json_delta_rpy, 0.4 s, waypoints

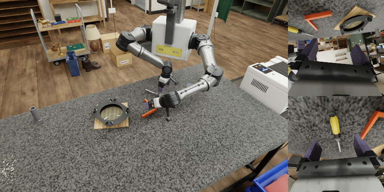R 332 58 114, -1 -5 -100, 99 -17 0, 92. L 631 89 195, -23 -66 -71, 75 -58 30, 94. Base. Camera 1383 358 942, -70 -31 -65, -41 91 0

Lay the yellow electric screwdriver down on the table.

{"right": {"position": {"x": 1.1, "y": -0.5, "z": 52.3}, "rotation": {"roll": -0.1, "pitch": 0.1, "yaw": -0.1}, "grip": 1.00}, "left": {"position": {"x": 0.1, "y": -0.1, "z": 0.3}}}
